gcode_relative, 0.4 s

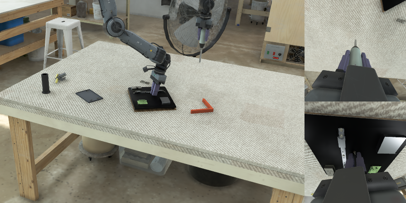R 304 -80 801, -13 -16 -98, 77 -63 0, 12. L 460 259 1071, 0 1 -100, -100 0 0, 35. Base. Camera 1019 -1758 1663, -35 82 -45, 91 42 6

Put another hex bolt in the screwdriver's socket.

T1 G91 G1 X-0.5 Y-0.6 Z-3.8 A0.0 B0.0 C0.0 S8.6
T2 G91 G1 X0.0 Y0.0 Z0.0 A0.0 B0.0 C0.0 S0.4
